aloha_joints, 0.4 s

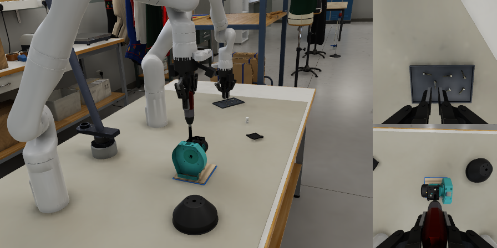R joints 17 30 -45 84 22 75 -62, 390 -2 264, 1 0 -100, 2 -100 0, 30. L joints -39 38 29 111 -29 38 -58, 281 690 57, 0 0 -100, 59 81 0, 12. Camera 821 -890 605, -41 82 -39, 90 42 -6
[-0.682, 0.666, 0.500, 1.934, -0.499, 0.667, -1.019, 0.14, 0.300, 0.523, -0.779, 1.466, 0.379, 1.308, -1.091, 0.35]

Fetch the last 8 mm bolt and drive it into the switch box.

[-0.681, 0.666, 0.500, 1.934, -0.499, 0.667, -1.019, 0.14, 0.294, 0.525, -0.780, 1.481, 0.378, 1.288, -1.090, 0.00]
